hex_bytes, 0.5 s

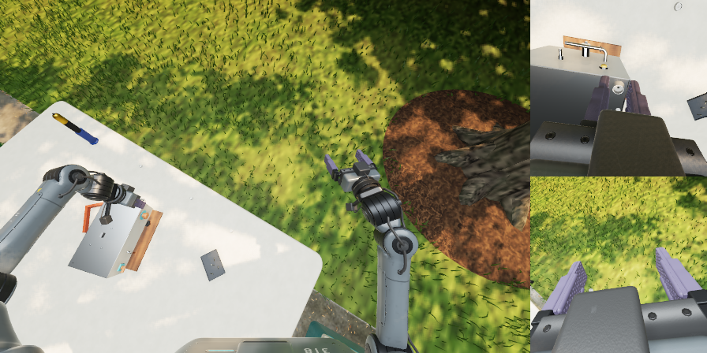R 249 577 289, -15 43 89, 99 0 17, 94. L -512 798 192, 0 100 0, 96 0 -27, 25. Base. Head 0 69. Camera 1760, 0 93 36, 100 0 0

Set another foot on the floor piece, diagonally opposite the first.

800800800800800800000812A975C5800800800BAA800800800800800
